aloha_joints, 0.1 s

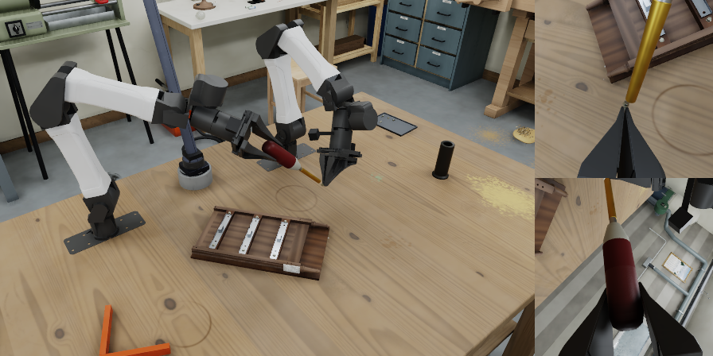R joints 57 -11 120 0 107 49, 317 62 236, 74 60 -31, -30 70 65, 35. L joints -6 -16 137 38 62 95, 337 211 96, 37 -43 -82, -93 -17 -33, 2. Camera 1027 -464 782, -67 47 -58, 59 81 -2
[-0.104, -0.285, 2.389, 0.659, 1.090, 1.654, 0.03, 0.997, -0.197, 2.092, 0.004, 1.873, 0.852, 0.46]

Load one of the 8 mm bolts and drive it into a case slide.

[-0.104, -0.285, 2.387, 0.661, 1.090, 1.655, 0.00, 0.997, -0.197, 2.092, 0.004, 1.874, 0.852, 0.40]
